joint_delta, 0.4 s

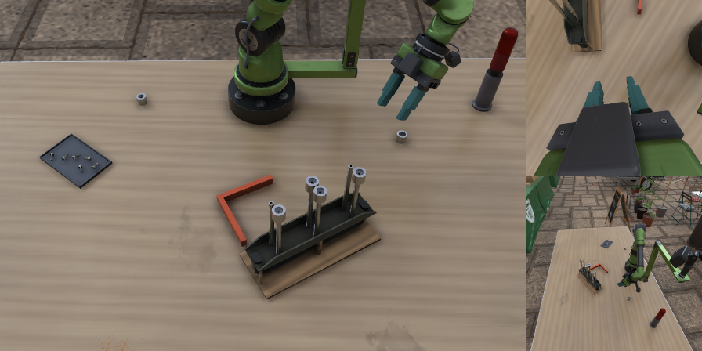R joints -53 19 23 106 -63 97 111, 200 280 168, 35 -43 -83, -78 -62 0, 44. Camera 1025 34 956, -63 -2 -78, -1 100 -2

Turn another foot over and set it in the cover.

R487640662531327503623500
